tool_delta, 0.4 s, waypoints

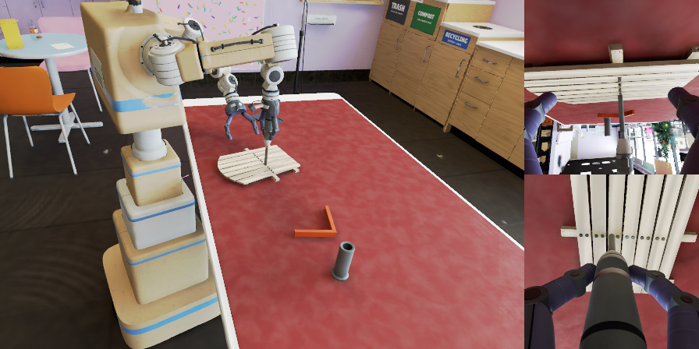R 59 603 1174, 1 100 2, -51 -1 86, 25, tips 0 -21 145, 0 21 146. L -38 685 1323, 34 70 -63, 89 -1 46, 109, tips 0 63 146, 0 -62 146. Base. Camera 758, 3 56 83, 100 -6 0

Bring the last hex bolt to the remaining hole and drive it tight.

R500500507500500500485t500525488i500463481 L500500500500500500501t500500500i500500500 B500500500
